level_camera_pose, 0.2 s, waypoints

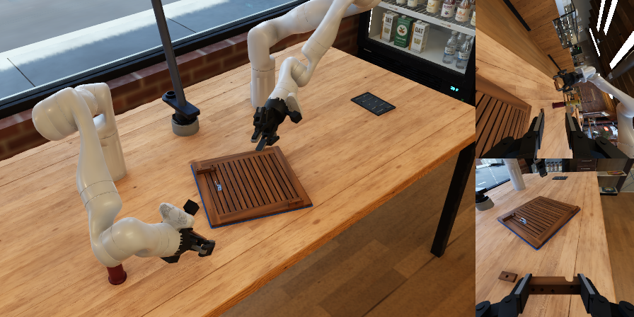R -134 893 849, 39 66 64, 81 8 -58, 65. L 31 819 1159, -42 25 -87, -35 -93 -9, 31. Camera 1770, -2 61 80, 100 4 0
R467723462539566564581508442065 L508705540458525413465407491031

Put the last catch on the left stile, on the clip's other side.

R475723470543558569582507443055 L515708544453515413478403495034
